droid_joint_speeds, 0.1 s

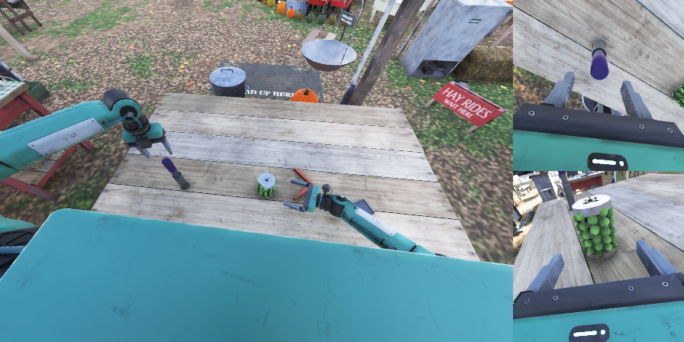R joints 13 42 -54 89 -35 35 -117, 468 -101 73, 26 95 -17, 96 -27 0, 110. L joints 51 76 -60 115 -101 87 -122, 475 425 274, 0 0 -100, 35 -94 0, 70. Torso joints 772. Base. Camera 122 9 788, 52 6 -85, 12 -99 0

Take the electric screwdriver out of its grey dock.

[0.00, 0.00, 0.00, 0.00, 0.00, 0.00, 0.00, 0.00, -0.02, -0.02, -0.01, -0.02, -0.02, -0.02, 0.00, 0.39, 0.000, 0.000, 0.000, 0.00]
